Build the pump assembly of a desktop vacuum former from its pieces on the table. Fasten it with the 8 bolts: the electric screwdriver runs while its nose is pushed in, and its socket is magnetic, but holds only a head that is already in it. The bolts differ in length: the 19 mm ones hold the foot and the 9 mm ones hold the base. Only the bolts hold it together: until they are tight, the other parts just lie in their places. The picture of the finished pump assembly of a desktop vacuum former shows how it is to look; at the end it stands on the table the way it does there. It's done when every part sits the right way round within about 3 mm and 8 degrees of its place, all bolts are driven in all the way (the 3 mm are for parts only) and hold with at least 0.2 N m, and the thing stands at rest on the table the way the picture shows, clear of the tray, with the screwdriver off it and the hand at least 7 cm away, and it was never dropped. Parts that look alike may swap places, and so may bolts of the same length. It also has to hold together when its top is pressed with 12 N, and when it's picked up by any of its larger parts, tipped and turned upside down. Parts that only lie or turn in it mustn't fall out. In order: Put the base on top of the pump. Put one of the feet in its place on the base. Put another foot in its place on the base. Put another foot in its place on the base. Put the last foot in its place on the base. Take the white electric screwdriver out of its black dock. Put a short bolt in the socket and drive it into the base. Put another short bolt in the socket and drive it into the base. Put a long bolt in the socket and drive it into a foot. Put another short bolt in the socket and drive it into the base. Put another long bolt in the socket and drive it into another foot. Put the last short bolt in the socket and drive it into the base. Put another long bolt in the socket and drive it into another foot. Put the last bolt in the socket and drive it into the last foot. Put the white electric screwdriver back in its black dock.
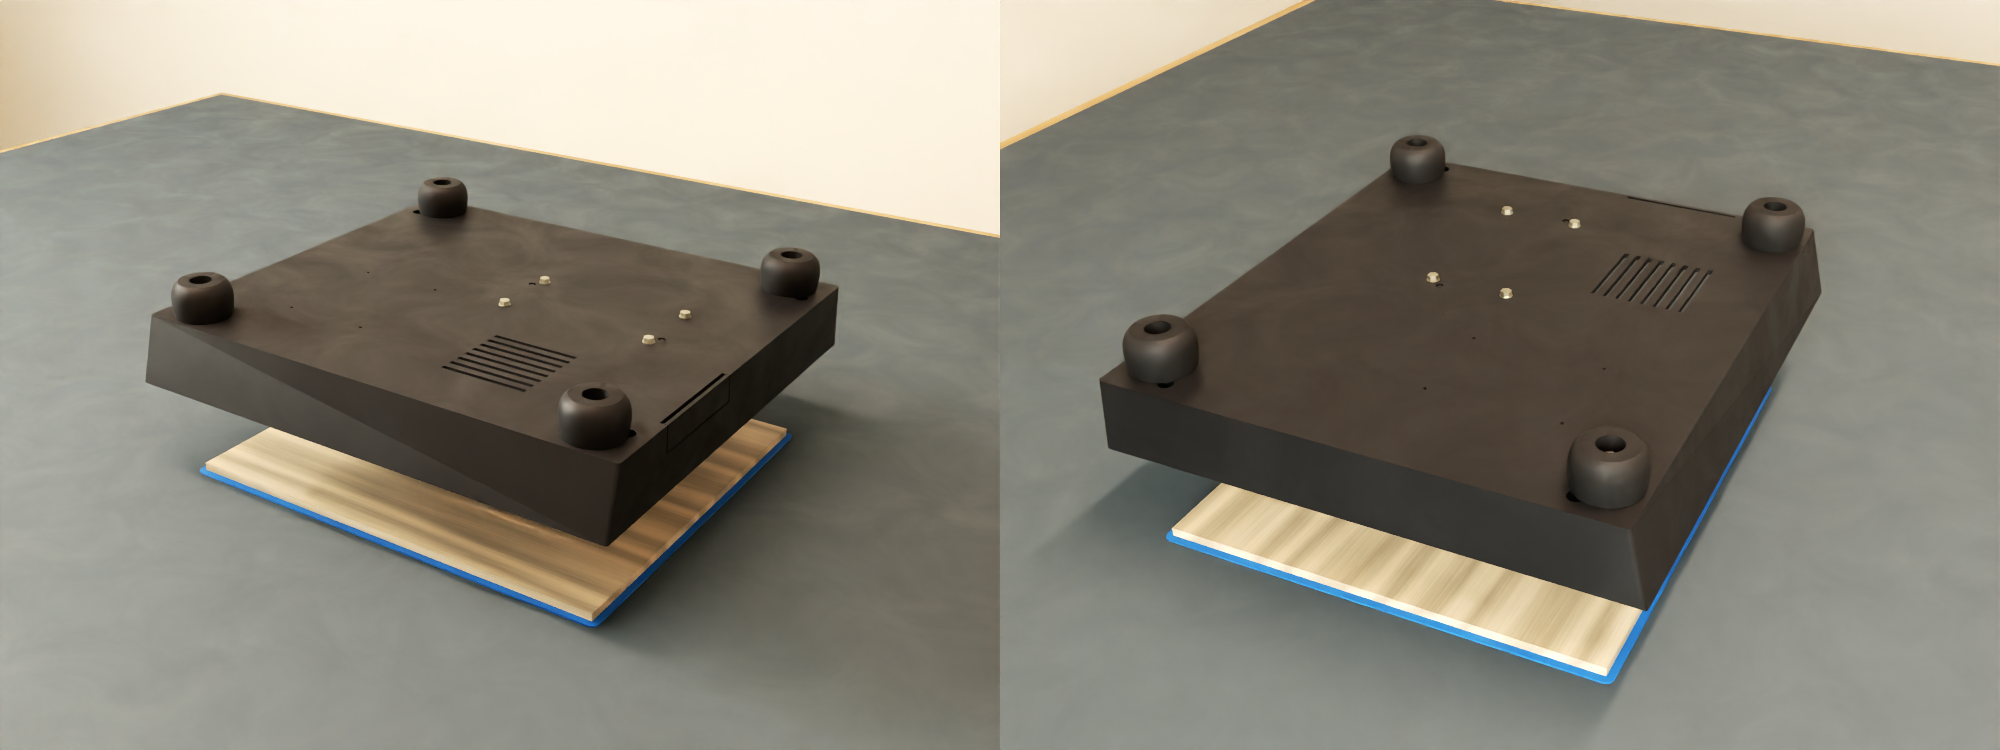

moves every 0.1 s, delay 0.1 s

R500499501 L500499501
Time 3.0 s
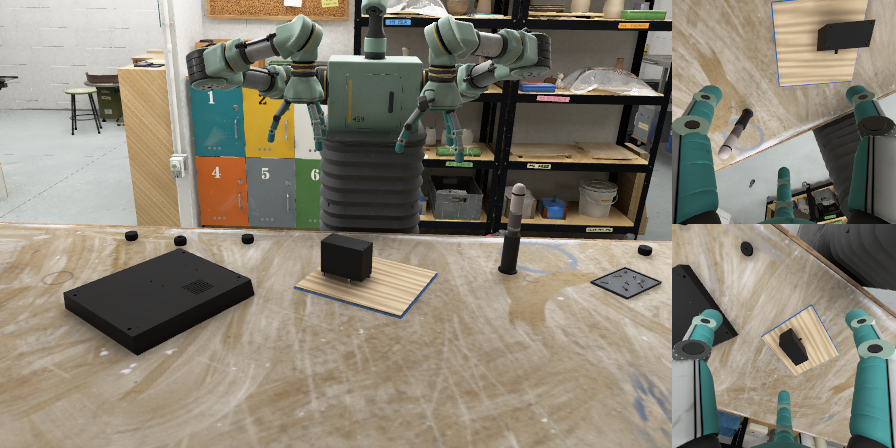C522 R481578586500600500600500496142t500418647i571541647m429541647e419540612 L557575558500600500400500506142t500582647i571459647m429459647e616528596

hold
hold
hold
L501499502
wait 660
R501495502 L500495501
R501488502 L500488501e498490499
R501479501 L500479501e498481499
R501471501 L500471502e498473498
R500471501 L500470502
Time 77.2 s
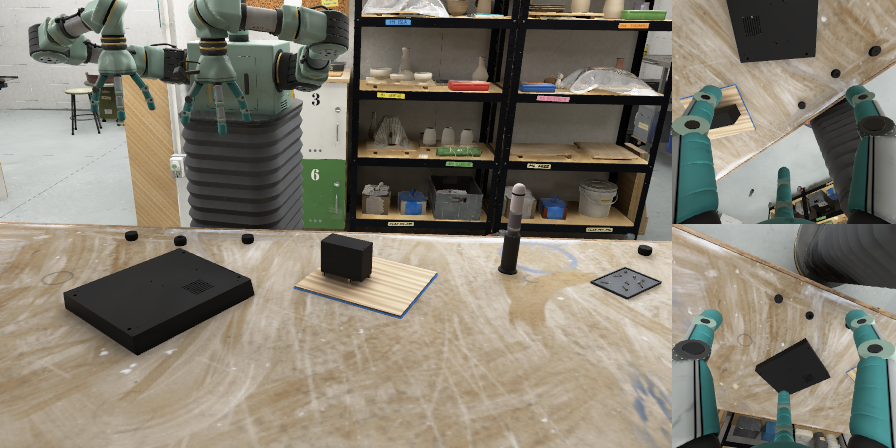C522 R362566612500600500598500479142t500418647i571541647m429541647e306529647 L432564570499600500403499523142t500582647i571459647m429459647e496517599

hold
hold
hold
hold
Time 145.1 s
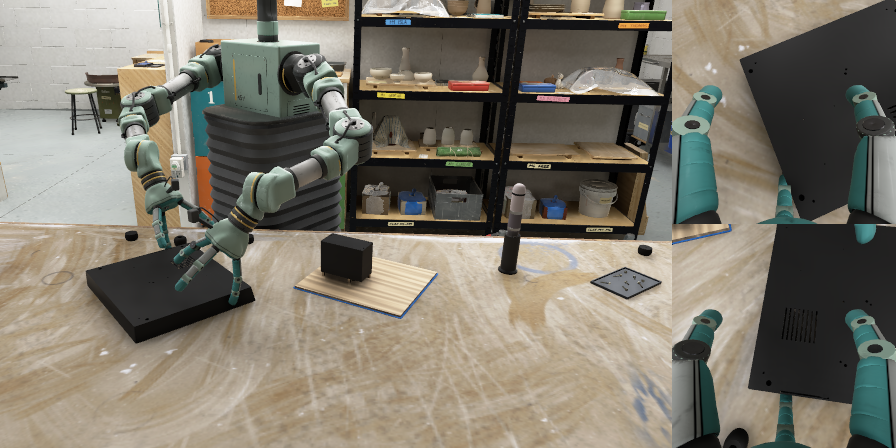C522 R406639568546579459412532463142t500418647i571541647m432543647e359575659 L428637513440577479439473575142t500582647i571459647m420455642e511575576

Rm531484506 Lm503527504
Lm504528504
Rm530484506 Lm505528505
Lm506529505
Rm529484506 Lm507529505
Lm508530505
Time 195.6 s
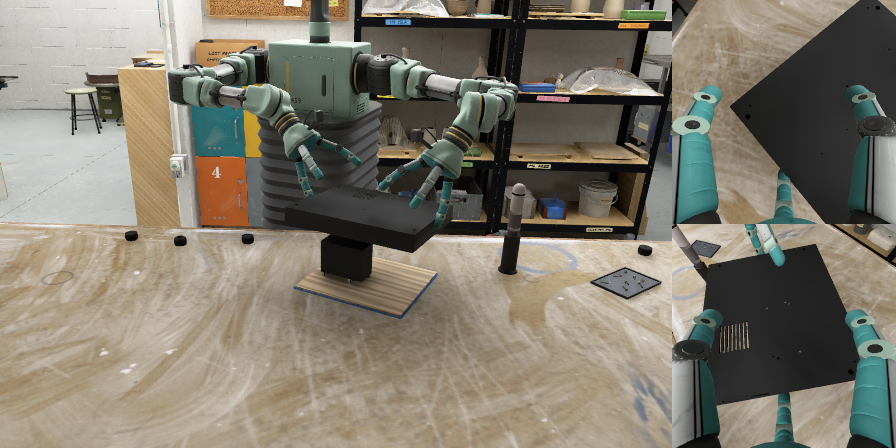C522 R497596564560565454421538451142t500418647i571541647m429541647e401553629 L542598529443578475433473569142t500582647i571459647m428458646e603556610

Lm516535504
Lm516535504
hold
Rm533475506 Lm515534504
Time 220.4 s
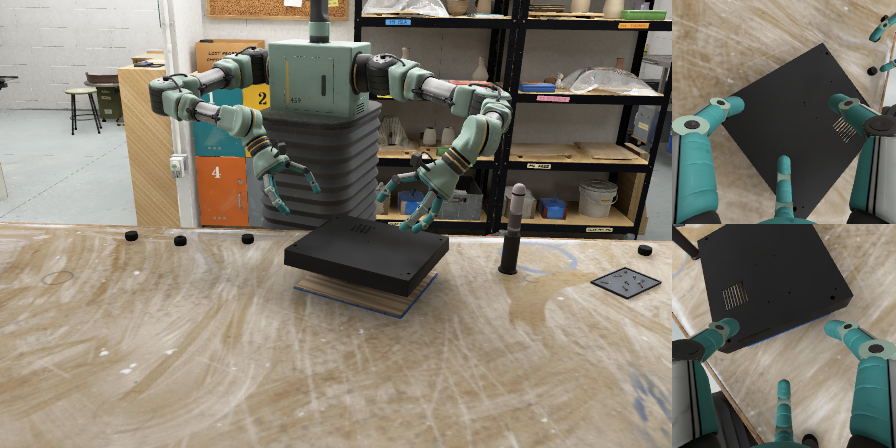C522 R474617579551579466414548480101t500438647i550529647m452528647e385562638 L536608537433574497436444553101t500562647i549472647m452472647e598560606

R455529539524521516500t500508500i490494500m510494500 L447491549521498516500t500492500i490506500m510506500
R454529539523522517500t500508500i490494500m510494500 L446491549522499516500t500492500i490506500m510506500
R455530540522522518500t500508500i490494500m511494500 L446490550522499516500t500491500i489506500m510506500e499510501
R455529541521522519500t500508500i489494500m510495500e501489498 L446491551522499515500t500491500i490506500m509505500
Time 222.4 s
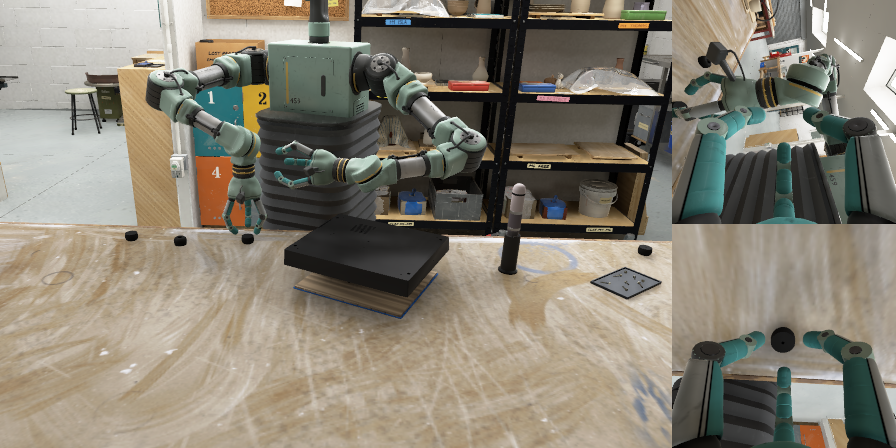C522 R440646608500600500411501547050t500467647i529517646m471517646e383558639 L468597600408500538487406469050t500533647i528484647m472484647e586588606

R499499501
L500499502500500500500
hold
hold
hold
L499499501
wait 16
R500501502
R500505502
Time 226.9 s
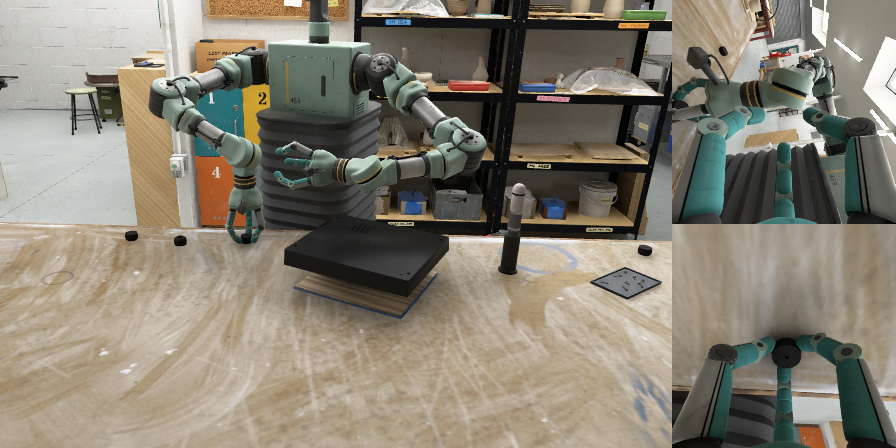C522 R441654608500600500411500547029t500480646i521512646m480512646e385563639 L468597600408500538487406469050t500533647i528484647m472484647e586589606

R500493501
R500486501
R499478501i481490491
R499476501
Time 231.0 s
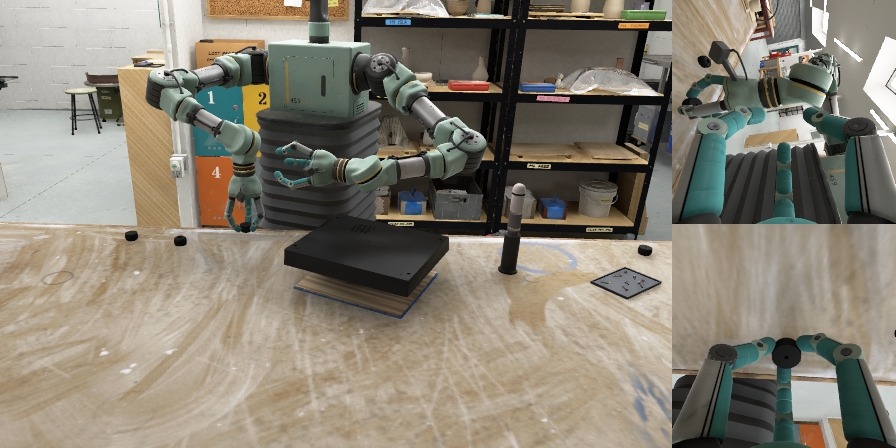C522 R441645608500600500411500547029t500481646i521513646m480512646e383557639 L468597600408500538487406469050t500533647i528484647m472484647e586589606

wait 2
R500498501 Lt500501500i501499500m499499500
R500496501499502498500
R500493501498504495500
R501488502497509490500 L499499502
R501483503495513485500 L498499502
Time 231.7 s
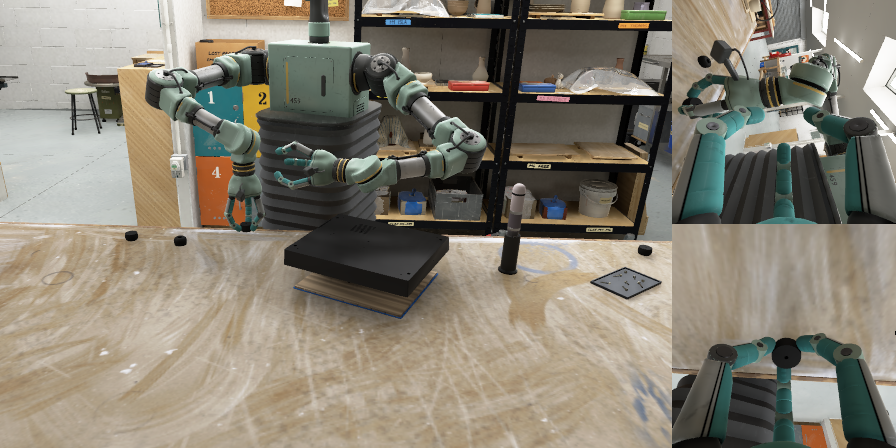C522 R441644607502600499412502548029t500481646i521513646m480511646e382557640 L468597600408500538487406469052t500534647i529483647m471483647e586589606

R502477503494517479500 L497499503
R502473502494521475500 L496499503
R502470501495522472500 L495499503
R502469501496523470500 L494499503
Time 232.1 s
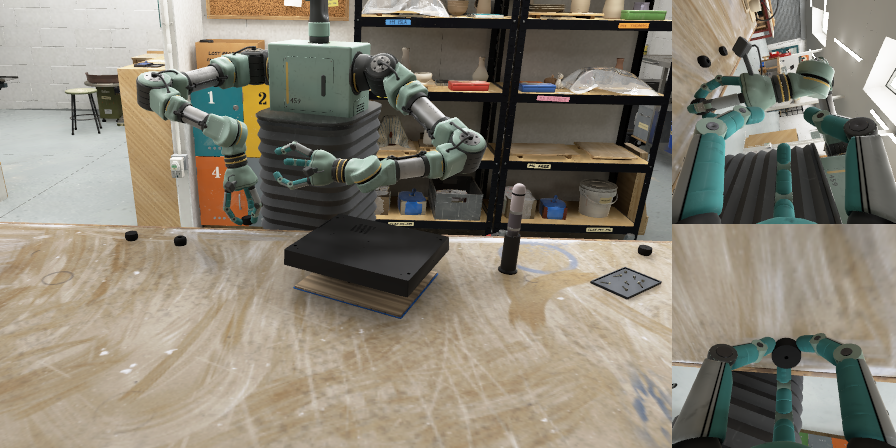C522 R442639608517598493421518559029t500481646i521513646m480511646e372560649 L467597600408500538487406469052t500534647i529483647m471483647e585589605

R502469501498522469500 L494499503
R503469502499522468500 L494499504
R503470502501521468500 L493499504
R503470502503519467500 L492499505
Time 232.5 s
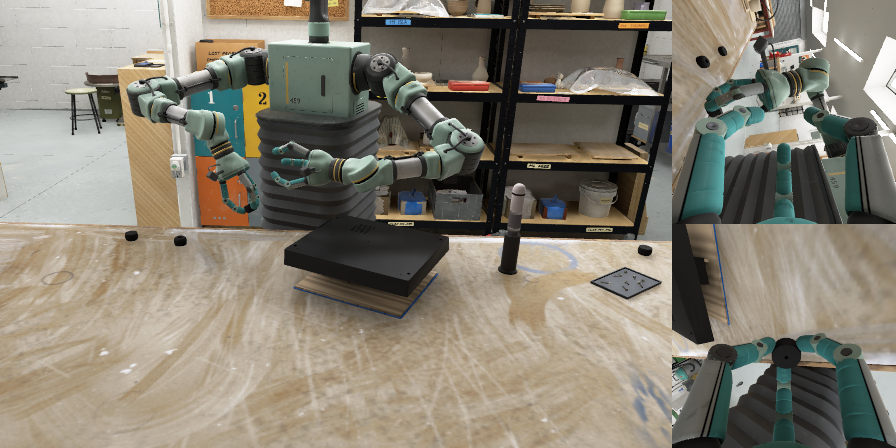C522 R444628607548586480452544576028t500481646i521513646m480511646e361568663 L465597601408500538487406469052t500534647i529483647m471483647e584589605

R503470501504518467500 L492499505
R503470501505517466500m519491490 L492499504
R504470501506515465500 L493499504
R503471501507514465500 L493498504
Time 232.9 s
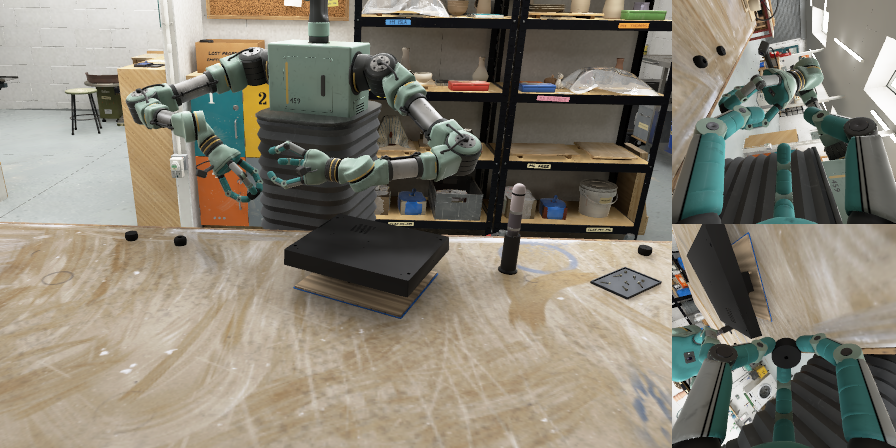C522 R445618607570565471486552584028t500481646i521513646m480512646e356576677 L463597602408500538487406469052t500534647i529483647m471483647e582590604

R503471500508512465500 L494498504
R504471500509511464500 L495498503
R504471501510509464500 L496499503
R504472501510507465500 L496499503
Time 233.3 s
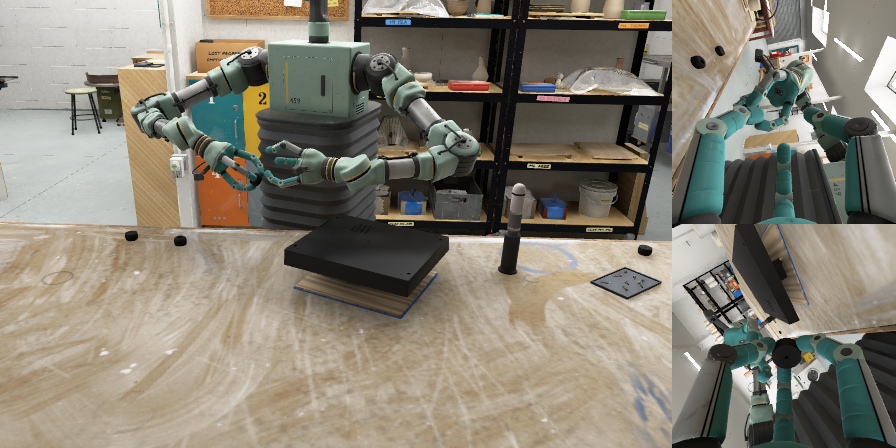C522 R447609607585538464517544588028t500481646i521512646m480512646e356586686 L461597603408500538487406469052t500534647i529483647m471483647e581591604

R505475501509504468500
R504479501507503473500 L498499502
R504484501505502480500
R502488501504501486500 L499499501
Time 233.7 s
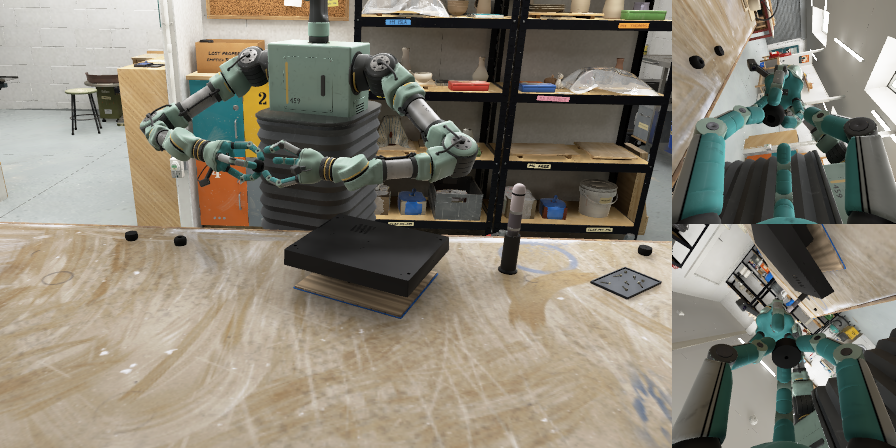C522 R448601606591513461534527590028t500481646i521512646m480512646e361597692 L460597603408500538487406469052t500534647i529483647m471483647e580591603

Rm519490490
hold
hold
hold
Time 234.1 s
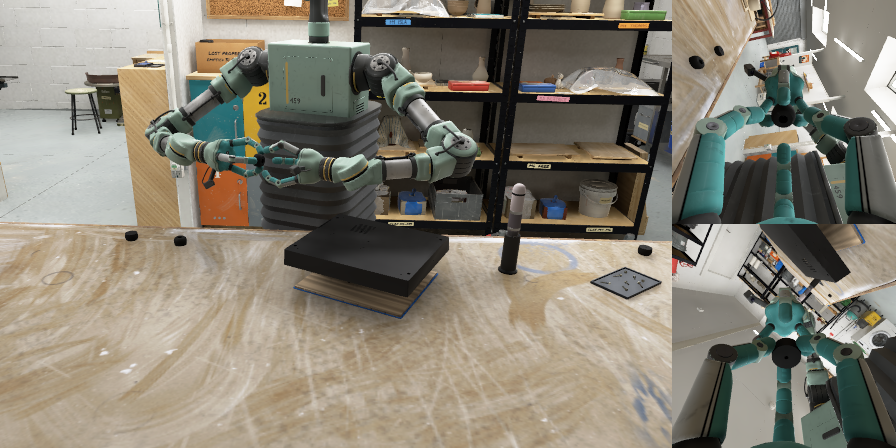C522 R448597606592501460539518590028t500481646i521512646m480512646e363601693 L459597603408500538487406469052t500534647i529483647m471483647e580591603

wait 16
Ri481491491
hold
hold
hold
hold
hold
hold
hold
hold
hold
hold
hold
Rt501512495
Rt501512495
L497499503
L493498504
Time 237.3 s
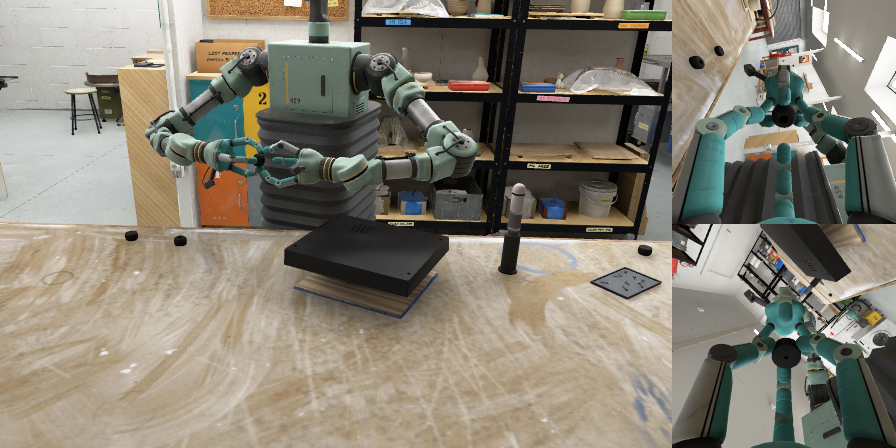C522 R448597606592500461539518590028t500480646i521512646m480511646e363601693 L459597603408500538487406469052t500534647i529483647m471483647e580591603

L488498506
L484498508
L483499509
L486499508
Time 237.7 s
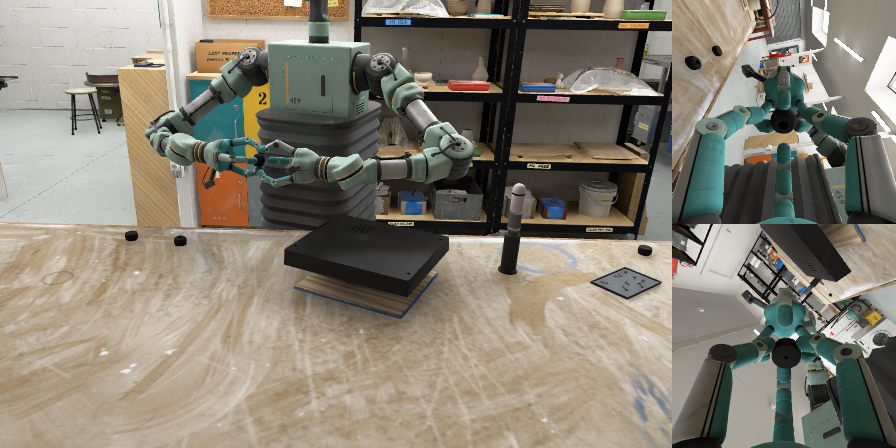C522 R448597606592500461539518590028t500480646i521512646m480511646e363601693 L456597605408500538487406469052t500534647i529483647m471483647e577592602

L491499505
hold
hold
hold
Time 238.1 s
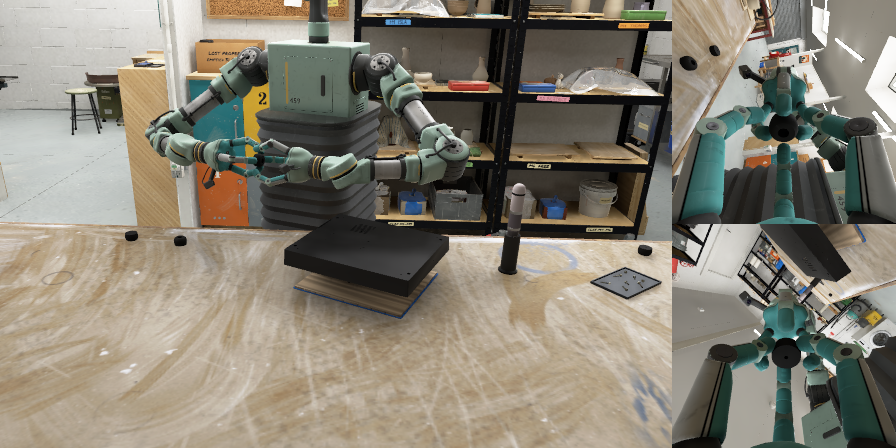C522 R448597606592500461539518590028t500480646i521512646m480511646e363601693 L452597606408500538487406469052t500534647i529483647m471483647e574593601

Lt500496500i497502500m503502500
Lt500494500i495503500m504503500
Lm504503500
Lt500494500i495503500m504503500
Lt500494500i495503500m505502500
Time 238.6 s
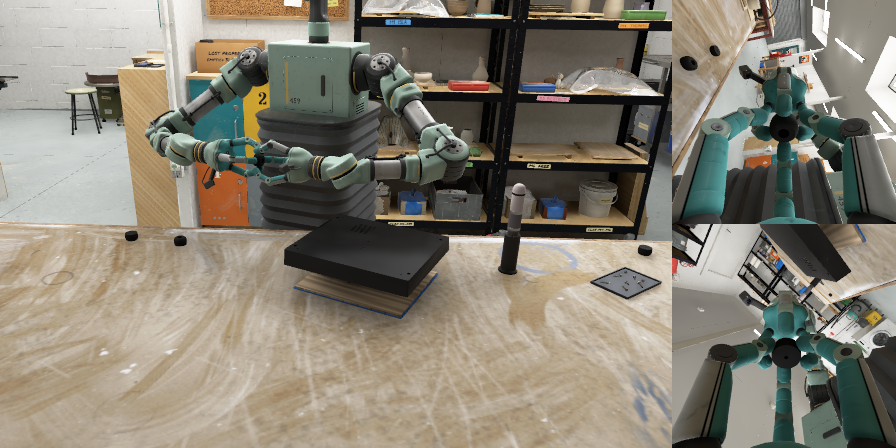C522 R448597606592500461539518590028t500480646i521512646m480511646e363601693 L452597606408500538487406469043t500529647i526485647m474485647e574593601

Lt500494500i495503500m505502500
Lt500494500i495503500m505502500
Rt501513495 Lt500499500i495503500m504503500
Rt501513495 Lt500497499i496502499m503502499
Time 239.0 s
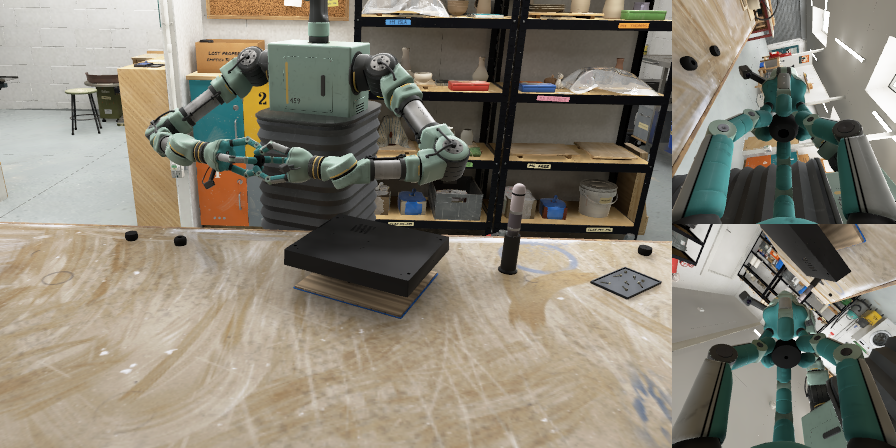C522 R448597606592500461539518590028t500481646i521512646m480511646e363601693 L452597606408500538487406469032t500523647i521488647m479487647e574593601

Lt500491496i489506495m510506495
Rt501513494 Lt500485493i483510490m517510491
Rt501512494 Lt500483492i481511489m519511490
Rt501512494
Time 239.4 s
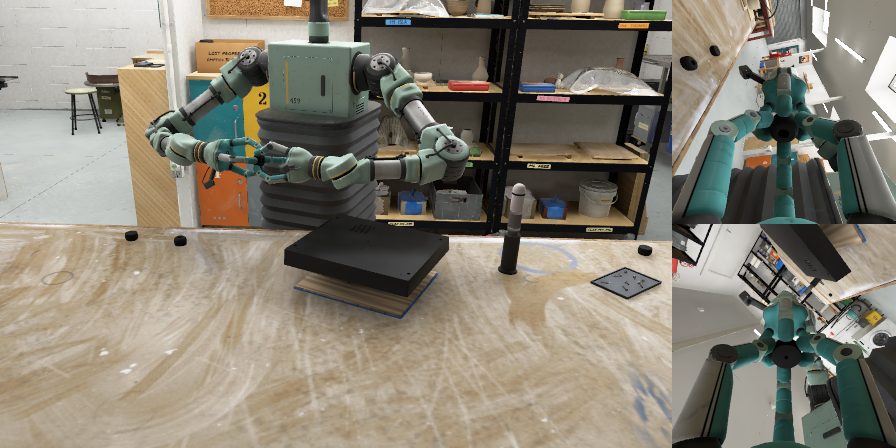C522 R448597606592500461539517590028t500481646i521513646m480511646e363601693 L452597606408500538487406469029t500522647i519489647m480488646e574593601

Rt501512494
Li482511490
Rt501512495
Rt501512495
Rt501512495 Lm518511490
hold
hold
hold
hold
hold
Li482512490
hold
hold
Rm520491490
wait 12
Lt500485493
Rt500507497i489495495m511495495
Rt500501500i499499500m501499500
Rt500499500i501501500m499501500
Rt500497500i502501500m498501500
Rt500496500i503502500m497502500
Rt500490500i506503500m494503500 Lm517512490
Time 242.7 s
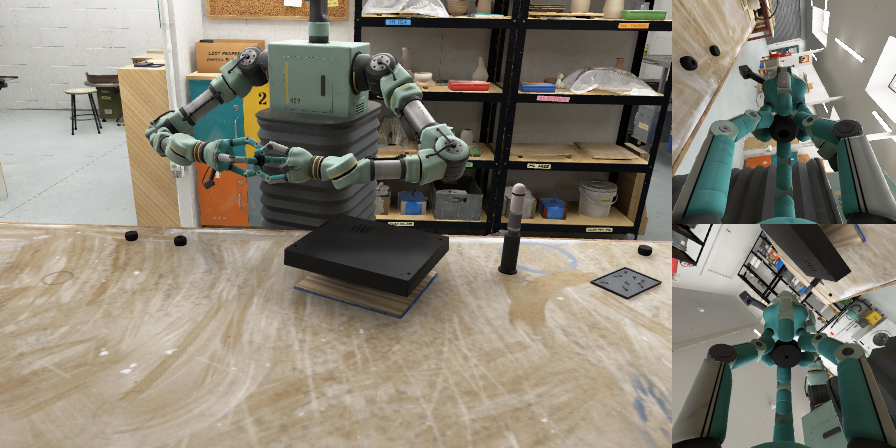C522 R448597606592500461539518590033t500479647i523514646m478513646e363601693 L452597606408500538487406469028t500522646i519489646m480488646e574593601

Rt500489500i508504500m492505500
Ri505502500m495503500
Ri502501500
Lm518511491
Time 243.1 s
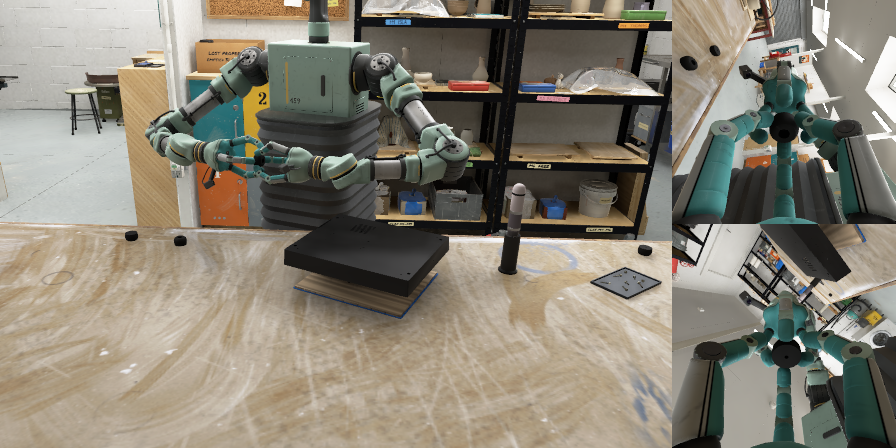C522 R448597606592500461539518590050t500468647i529517646m471517646e363601693 L452597606408500538487406469028t500522646i519489646m480489646e574593601

Rt500499500
hold
R499499502 L502498501t500484493
R495499504 L506498499
R488499507t500502500i499499500m502499500 L511499496
R478499510t500506498i494496498m506496498 L516500491499500498500
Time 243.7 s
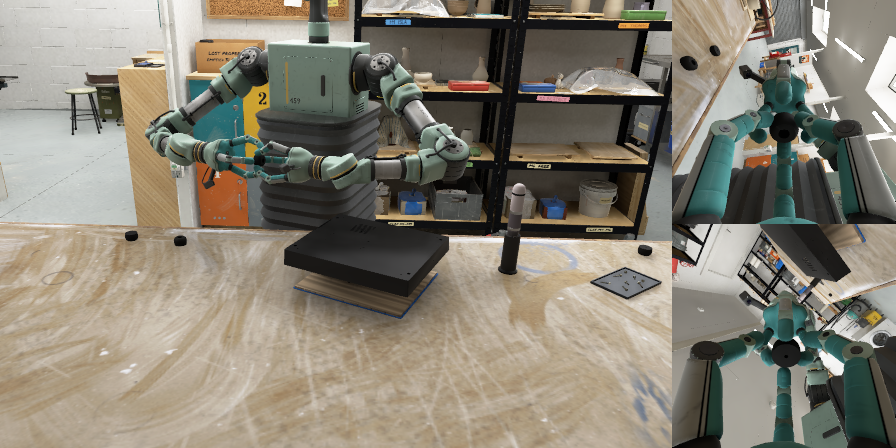C522 R448597607592500461539518590052t500466647i529517646m471517646e363601694 L453597606408500538487406469028t500522646i519489646m480489646e575593601

R468502512501500503500t500501500i499499500m501500500 L518502484497500493500
R457509511504500509500m499501500 L518505474494500484500
R450516508507500516500m497502501 L517508464490500476500
R445524504510500523500 L517511456488500470500
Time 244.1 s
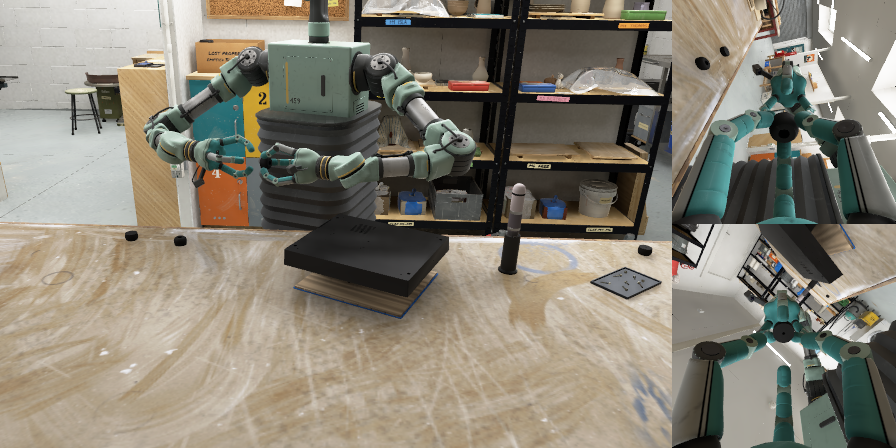C522 R439599610592504460538518591047t500468646i527515646m473516646e359598699 L458598601408507538481406471028t500522646i519489646m480489646e578588601

R443528502511500527500 L518512451486500466500e490433472
R442530501512500530500 L519513449485500464500i483513489
R442530501513500531500 L520513448484500463500
R442530500513500531500 L519513449484499463500i483512490
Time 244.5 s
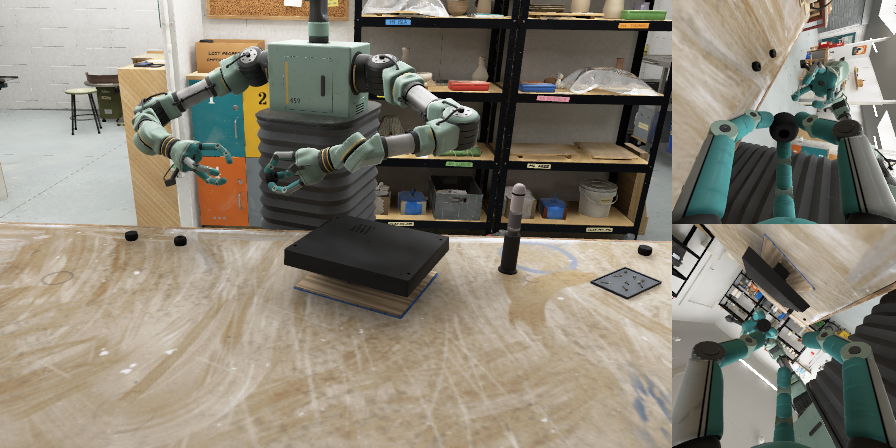C522 R424607610588527462534517592049t500467647i528516646m472517646e352585702 L462603589414537536455413483028t500522646i519489646m480489646e577569592

R442530500513500531500 L519514449484499463500
R442531499513500532500 L519514449484499463500
R442531499513500532500 L518514449485500463500
R443532499513500532500 L517514449485500464500
